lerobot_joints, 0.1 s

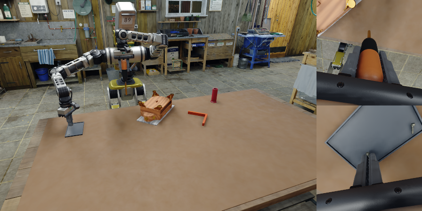R joints 59 62 -64 80 -104 86 -46, 471 -417 788, 0 0 -100, 88 -48 0, 2. L joints 115 2 -86 75 -67 101 76, 404 -57 1076, 0 0 -100, 0 -100 0, 33. Torso joints 342. Base. Camera 1610 -195 1407, -86 25 -44, 29 96 0
{"right_j1.pos": 58.8, "right_j2.pos": 61.6, "right_j3.pos": -63.5, "right_j4.pos": 79.9, "right_j5.pos": -103.7, "right_j6.pos": 86.1, "right_j7.pos": -46.1, "right_grip.pos": 2, "left_j1.pos": 115.0, "left_j2.pos": 1.9, "left_j3.pos": -85.7, "left_j4.pos": 74.9, "left_j5.pos": -66.7, "left_j6.pos": 100.7, "left_j7.pos": 76.3, "left_grip.pos": 30, "t1.pos": 341.9, "forward.pos": 0.0, "left.pos": 0.0, "turn_left.pos": 0.0}

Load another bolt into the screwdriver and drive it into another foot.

{"right_j1.pos": 59.8, "right_j2.pos": 62.1, "right_j3.pos": -62.9, "right_j4.pos": 81.1, "right_j5.pos": -102.9, "right_j6.pos": 87.6, "right_j7.pos": -45.6, "right_grip.pos": 0, "left_j1.pos": 115.1, "left_j2.pos": 1.9, "left_j3.pos": -85.6, "left_j4.pos": 74.8, "left_j5.pos": -66.7, "left_j6.pos": 100.8, "left_j7.pos": 76.3, "left_grip.pos": 0, "t1.pos": 342.0, "forward.pos": 0.1, "left.pos": 0.0, "turn_left.pos": 0.0}
